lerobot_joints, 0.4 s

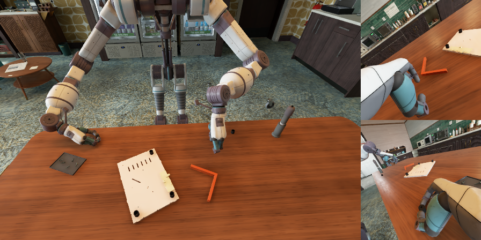R joints 8 48 -7 77 110 -75 -38, 457 -420 764, -39 64 -67, 85 52 0, 7, tips 24 37 134, 27 74 136, 9 54 93. L joints 34 46 -45 112 20 -70 53, 622 218 847, 1 0 -100, -100 -3 -1, 23, tips 24 -28 133, 25 -89 135, 9 -54 93. Torso joints 555. Base. Camera 1112 38 1487, -73 3 -68, 5 100 -2
{"right_j1.pos": 7.7, "right_j2.pos": 48.0, "right_j3.pos": -6.9, "right_j4.pos": 76.5, "right_j5.pos": 109.8, "right_j6.pos": -74.8, "right_j7.pos": -38.4, "right_grip.pos": 6, "right_thumb_x.pos": 24.3, "right_thumb_y.pos": 36.7, "right_thumb_z.pos": 133.7, "right_index_x.pos": 26.8, "right_index_y.pos": 73.7, "right_index_z.pos": 135.9, "right_middle_x.pos": 8.7, "right_middle_y.pos": 53.9, "right_middle_z.pos": 93.1, "left_j1.pos": 34.2, "left_j2.pos": 46.4, "left_j3.pos": -45.3, "left_j4.pos": 112.1, "left_j5.pos": 20.4, "left_j6.pos": -69.6, "left_j7.pos": 52.8, "left_grip.pos": 19, "left_thumb_x.pos": 24.2, "left_thumb_y.pos": -27.9, "left_thumb_z.pos": 133.0, "left_index_x.pos": 25.1, "left_index_y.pos": -88.8, "left_index_z.pos": 134.8, "left_middle_x.pos": 8.7, "left_middle_y.pos": -54.3, "left_middle_z.pos": 92.7, "t1.pos": 555.2, "forward.pos": 0.0, "left.pos": 0.0, "turn_left.pos": 0.0}

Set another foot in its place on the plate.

{"right_j1.pos": 7.8, "right_j2.pos": 48.0, "right_j3.pos": -6.9, "right_j4.pos": 76.6, "right_j5.pos": 109.8, "right_j6.pos": -74.9, "right_j7.pos": -38.3, "right_grip.pos": 0, "right_thumb_x.pos": 25.3, "right_thumb_y.pos": 42.1, "right_thumb_z.pos": 131.3, "right_index_x.pos": 27.8, "right_index_y.pos": 68.5, "right_index_z.pos": 132.7, "right_middle_x.pos": 8.8, "right_middle_y.pos": 53.8, "right_middle_z.pos": 87.2, "left_j1.pos": 25.8, "left_j2.pos": 56.3, "left_j3.pos": -41.7, "left_j4.pos": 119.7, "left_j5.pos": 19.6, "left_j6.pos": -68.1, "left_j7.pos": 60.4, "left_grip.pos": 20, "left_thumb_x.pos": 24.0, "left_thumb_y.pos": -27.1, "left_thumb_z.pos": 133.2, "left_index_x.pos": 25.1, "left_index_y.pos": -88.9, "left_index_z.pos": 134.7, "left_middle_x.pos": 8.8, "left_middle_y.pos": -54.0, "left_middle_z.pos": 92.2, "t1.pos": 554.7, "forward.pos": -0.1, "left.pos": 0.0, "turn_left.pos": 0.0}
